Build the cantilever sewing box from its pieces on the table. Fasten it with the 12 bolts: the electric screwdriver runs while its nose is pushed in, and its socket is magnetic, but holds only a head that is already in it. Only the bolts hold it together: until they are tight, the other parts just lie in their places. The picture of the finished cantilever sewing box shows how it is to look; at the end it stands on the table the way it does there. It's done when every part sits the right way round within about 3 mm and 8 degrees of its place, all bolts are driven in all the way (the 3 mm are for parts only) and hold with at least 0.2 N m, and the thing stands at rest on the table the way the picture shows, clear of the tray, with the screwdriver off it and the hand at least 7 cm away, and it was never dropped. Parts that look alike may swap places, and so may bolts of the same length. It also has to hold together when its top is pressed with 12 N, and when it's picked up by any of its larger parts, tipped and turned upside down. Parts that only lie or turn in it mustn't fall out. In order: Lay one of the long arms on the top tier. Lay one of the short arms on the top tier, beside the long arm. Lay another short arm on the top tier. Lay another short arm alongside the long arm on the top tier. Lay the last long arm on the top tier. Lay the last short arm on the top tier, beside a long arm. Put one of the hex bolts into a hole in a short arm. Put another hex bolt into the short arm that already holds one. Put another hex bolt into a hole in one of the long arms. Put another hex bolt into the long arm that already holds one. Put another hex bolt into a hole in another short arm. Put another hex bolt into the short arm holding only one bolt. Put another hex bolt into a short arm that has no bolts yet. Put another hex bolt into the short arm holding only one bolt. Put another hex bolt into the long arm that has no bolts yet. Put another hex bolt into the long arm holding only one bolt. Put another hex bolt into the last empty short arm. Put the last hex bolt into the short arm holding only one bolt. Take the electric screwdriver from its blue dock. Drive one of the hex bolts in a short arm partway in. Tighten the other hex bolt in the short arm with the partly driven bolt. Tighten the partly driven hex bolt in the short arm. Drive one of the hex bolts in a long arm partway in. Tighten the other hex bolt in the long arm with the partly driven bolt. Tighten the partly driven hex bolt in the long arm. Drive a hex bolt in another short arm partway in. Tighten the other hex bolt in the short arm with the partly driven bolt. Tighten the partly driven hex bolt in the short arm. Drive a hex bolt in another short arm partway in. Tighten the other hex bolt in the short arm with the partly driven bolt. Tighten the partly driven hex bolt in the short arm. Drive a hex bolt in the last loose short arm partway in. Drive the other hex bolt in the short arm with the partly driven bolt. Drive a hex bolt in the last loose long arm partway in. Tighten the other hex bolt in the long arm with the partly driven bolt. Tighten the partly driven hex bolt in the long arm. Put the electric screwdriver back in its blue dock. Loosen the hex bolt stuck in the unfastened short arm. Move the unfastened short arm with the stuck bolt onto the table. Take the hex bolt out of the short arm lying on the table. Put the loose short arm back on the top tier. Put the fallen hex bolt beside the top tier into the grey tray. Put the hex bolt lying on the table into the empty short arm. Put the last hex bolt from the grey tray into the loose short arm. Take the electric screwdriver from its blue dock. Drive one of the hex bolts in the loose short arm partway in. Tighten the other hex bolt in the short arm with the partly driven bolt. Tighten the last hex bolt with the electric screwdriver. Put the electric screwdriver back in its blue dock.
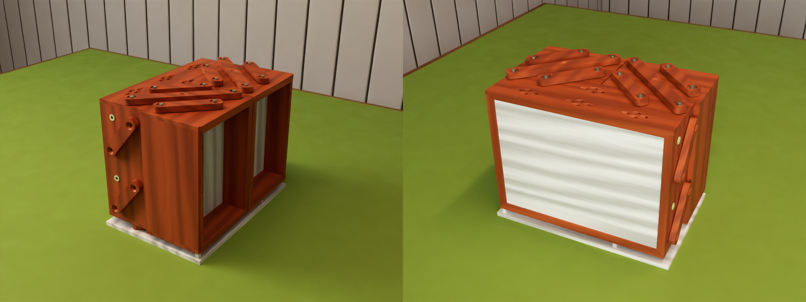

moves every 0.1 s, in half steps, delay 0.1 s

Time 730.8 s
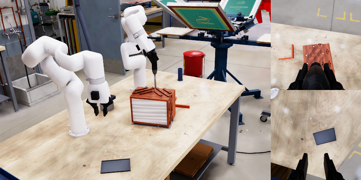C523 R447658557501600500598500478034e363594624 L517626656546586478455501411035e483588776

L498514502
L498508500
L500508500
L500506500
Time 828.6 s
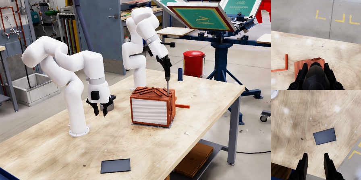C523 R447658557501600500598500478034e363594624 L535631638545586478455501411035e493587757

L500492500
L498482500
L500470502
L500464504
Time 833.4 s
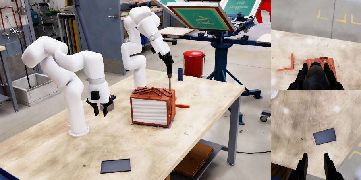C523 R447658557501600500598500478034e363594624 L539630649545586478455501411035e488587767

hold
hold
hold
L500504500
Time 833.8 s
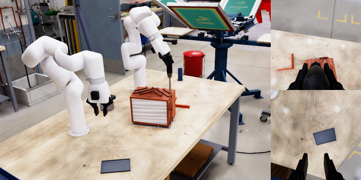C523 R447658557501600500598500478034e363594624 L539630649545586478455501411035e488587767

hold
hold
hold
hold
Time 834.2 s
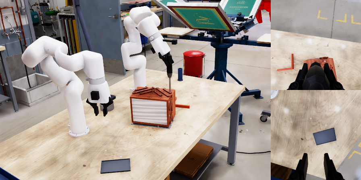C523 R447658557501600500598500478034e363594624 L539630649545586478455501411035e488587767

hold
hold
hold
hold
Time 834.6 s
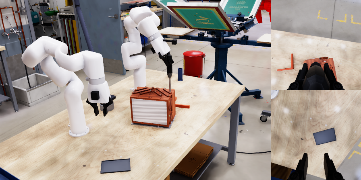C523 R447658557501600500598500478034e363594624 L539630649545586478455501411035e488587767

hold
hold
L500502500
hold
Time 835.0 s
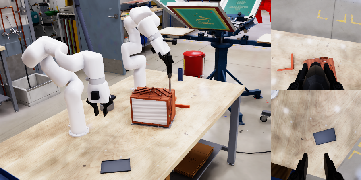C523 R447658557501600500598500478034e363594624 L539630649545586478455501411035e488587767

hold
hold
hold
hold
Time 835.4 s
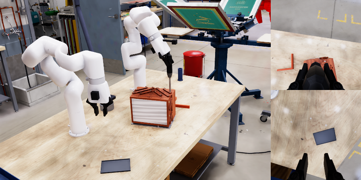C523 R447658557501600500598500478034e363594624 L539630649545586478455501411035e488587767

hold
hold
hold
hold
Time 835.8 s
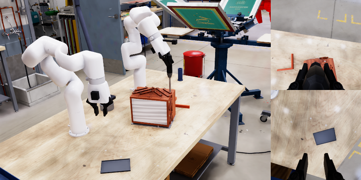C523 R447658557501600500598500478034e363594624 L539630649545586478455501411035e488587767

hold
hold
hold
hold
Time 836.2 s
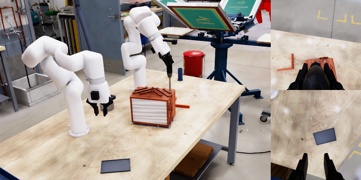C523 R447658557501600500598500478034e363594624 L539630649545586478455501411035e488587767

hold
hold
L500500500
hold
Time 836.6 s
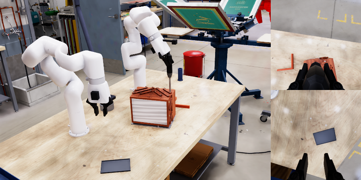C523 R447658557501600500598500478034e363594624 L539630649545586478455501411035e488587767

hold
hold
hold
hold
hold
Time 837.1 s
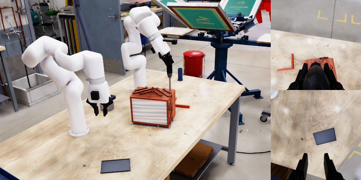C523 R447658557501600500598500478034e363594624 L539630649545586478455501411035e488587767

hold
hold
L500502500
hold
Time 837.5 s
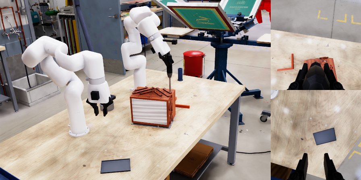C523 R447658557501600500598500478034e363594624 L539630649545586478455501411035e488587767

hold
L502502498
hold
hold
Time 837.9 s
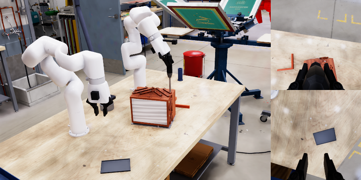C523 R447658557501600500598500478034e363594624 L539630649545586478455501411035e488587767

L500500498
hold
hold
hold
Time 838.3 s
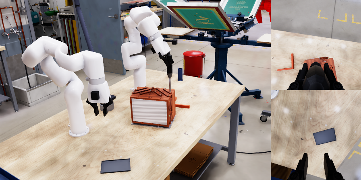C523 R447658557501600500598500478034e363594624 L539630649545587478455501411035e489586766

hold
hold
hold
hold
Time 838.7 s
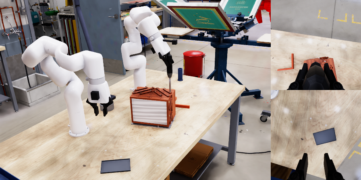C523 R447658557501600500598500478034e363594624 L539630649545587478455501411035e489586766

hold
hold
hold
hold
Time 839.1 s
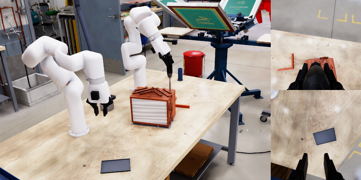C523 R447658557501600500598500478034e363594624 L539630649545587478455501411035e489586766

hold
L500498500
L500494502
L500486502
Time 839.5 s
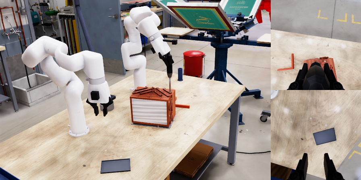C523 R447658557501600500598500478034e363594624 L539630649545587478455501411035e489586766

L500476500
L500468498
L504472496
L506480495
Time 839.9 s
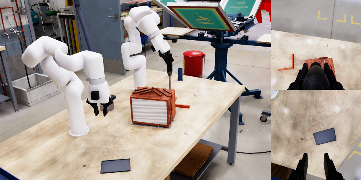C523 R447658557501600500598500478034e363594624 L539626649545586478454501411035e488586767

hold
hold
hold
hold
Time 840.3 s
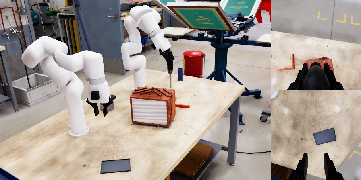C523 R447658557501600500598500478034e363594624 L540624648545586478455501411035e489586766

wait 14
L500504500
L498510502
L497516506
L497514506
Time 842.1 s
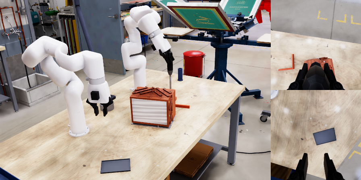C523 R447658557501600500598500478034e363594624 L540626649545586478455501411035e489586766

L498514504
L500512500
L500508500
L500506500
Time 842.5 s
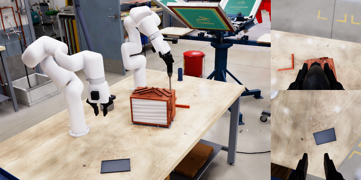C523 R447658557501600500598500478034e363594624 L540629649545586478455501411035e488587767

L500508502
L500504500
L500506500500500500500
L500506500
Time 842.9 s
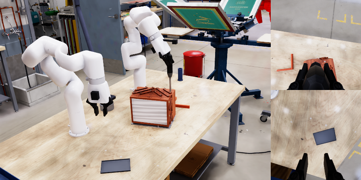C523 R447658557501600500598500478034e363594624 L540630649545586477455500411035e488587767

hold
hold
hold
hold
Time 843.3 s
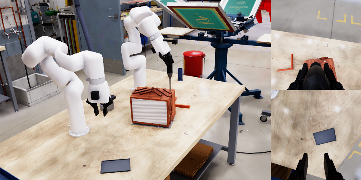C523 R447658557501600500598500478034e363594624 L540630649545586477455500411035e488587767

hold
hold
L500504500
hold
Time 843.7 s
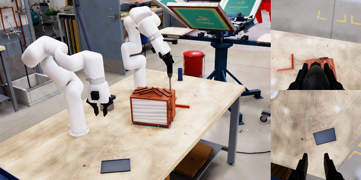C523 R447658557501600500598500478034e363594624 L540630649545586477455500411035e488587767

hold
hold
hold
L500502500
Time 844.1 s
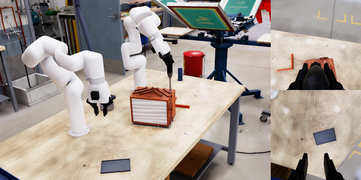C523 R447658557501600500598500478034e363594624 L540630649545586477455500411035e488587767

hold
hold
hold
hold
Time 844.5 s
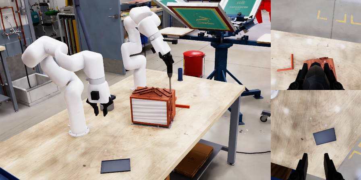C523 R447658557501600500598500478034e363594624 L540630649545586477455500411035e488587767

hold
hold
hold
hold
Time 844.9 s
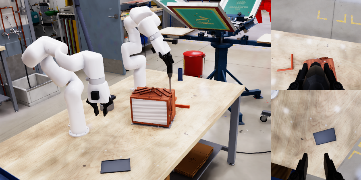C523 R447658557501600500598500478034e363594624 L539630649545586477455500411035e488587767

hold
hold
hold
hold
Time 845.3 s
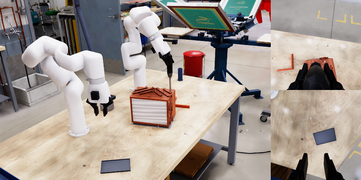C523 R447658557501600500598500478034e363594624 L539630649545586477454500411035e488587767

L500500500
hold
hold
hold
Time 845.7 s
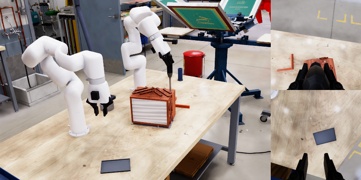C523 R447658557501600500598500478034e363594624 L539630649545586477455500411035e488587767

hold
hold
hold
hold
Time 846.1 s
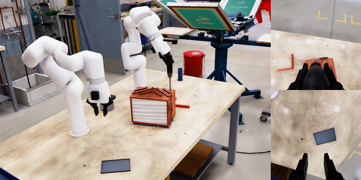C523 R447658557501600500598500478034e363594624 L539630649545586477454500411035e488587767

hold
L500502498
hold
L498502498
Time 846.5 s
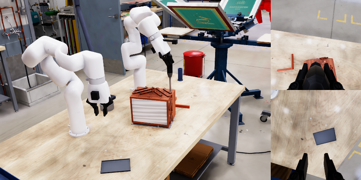C523 R447658557501600500598500478034e363594624 L540630649545586478455501411035e488587767

hold
L498500498
hold
hold
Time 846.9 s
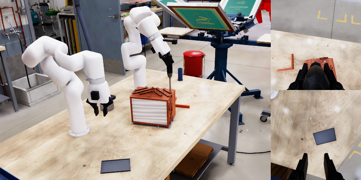C523 R447658557501600500598500478034e363594624 L539630649545586478455501411035e488587767

hold
hold
hold
hold
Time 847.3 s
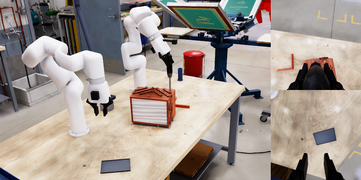C523 R447658557501600500598500478034e363594624 L539630649545586478455501411035e488586767

hold
L500502500
hold
hold
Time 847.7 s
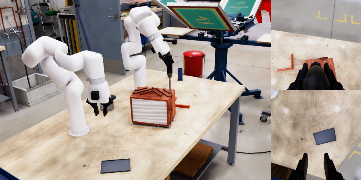C523 R447658557501600500598500478034e363594624 L539630649545586478454501411035e488586767

hold
hold
hold
hold
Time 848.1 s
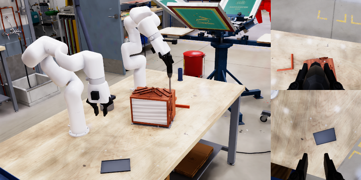C523 R447658557501600500598500478034e363594624 L539630649545586478455501411035e488587767

hold
hold
hold
L500500500
